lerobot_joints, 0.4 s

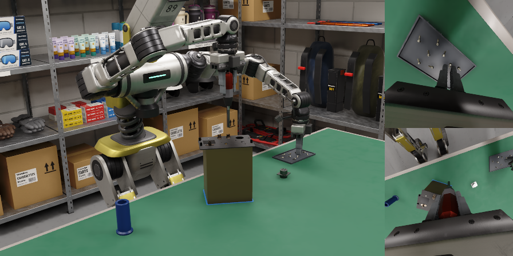R joints 118 -7 -87 78 -63 95 -88, 342 118 1086, 0 0 -100, 9 100 0, 33. L joints 49 81 -69 92 -97 70 -145, 370 485 775, 0 0 -100, -42 91 0, 8. Torso joints 367. Base. Camera 1397 -947 1420, -73 62 -30, 66 75 -4
{"right_j1.pos": 118.1, "right_j2.pos": -7.0, "right_j3.pos": -86.7, "right_j4.pos": 77.6, "right_j5.pos": -62.5, "right_j6.pos": 95.3, "right_j7.pos": -88.0, "right_grip.pos": 30, "left_j1.pos": 48.8, "left_j2.pos": 81.5, "left_j3.pos": -69.4, "left_j4.pos": 91.7, "left_j5.pos": -96.5, "left_j6.pos": 70.1, "left_j7.pos": -144.7, "left_grip.pos": 7, "t1.pos": 366.7, "forward.pos": 0.0, "left.pos": 0.0, "turn_left.pos": 0.0}

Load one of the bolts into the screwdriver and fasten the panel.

{"right_j1.pos": 118.2, "right_j2.pos": -7.1, "right_j3.pos": -86.7, "right_j4.pos": 77.4, "right_j5.pos": -62.5, "right_j6.pos": 95.4, "right_j7.pos": -88.1, "right_grip.pos": 21, "left_j1.pos": 48.6, "left_j2.pos": 81.3, "left_j3.pos": -69.5, "left_j4.pos": 91.5, "left_j5.pos": -96.6, "left_j6.pos": 69.8, "left_j7.pos": -144.7, "left_grip.pos": 0, "t1.pos": 366.6, "forward.pos": -0.1, "left.pos": 0.0, "turn_left.pos": 0.0}
